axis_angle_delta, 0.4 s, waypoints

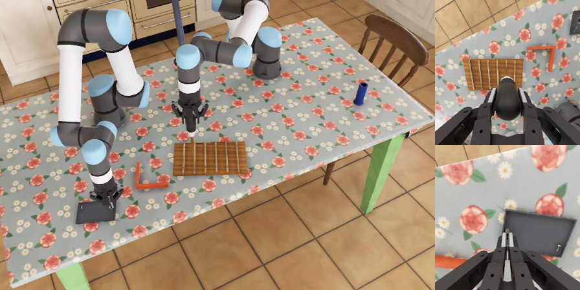R 566 -548 816, 5 -1 -100, -19 -98 0, 2. L 516 -182 1054, 2 -4 -100, -40 -92 3, 36. Camera 1603 -565 2151, -62 28 -73, 42 91 -1

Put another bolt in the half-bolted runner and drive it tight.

right position: -2.8 7.0 1.7; rotation: 0.00 -0.57 0.82 24.7
left position: 0.0 0.0 0.1; gripper: 2.7
